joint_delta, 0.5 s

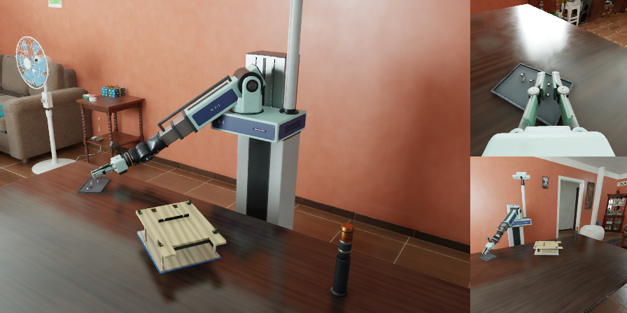R joints 43 56 50 50 138 -20 36, 579 -426 40, 83 -47 -31, -49 -87 -1, 11. Torso joints 690. Base. Camera 1731 1055 792, -78 -52 -35, -56 83 3

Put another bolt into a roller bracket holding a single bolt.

R499497503503508498492500 B500500500
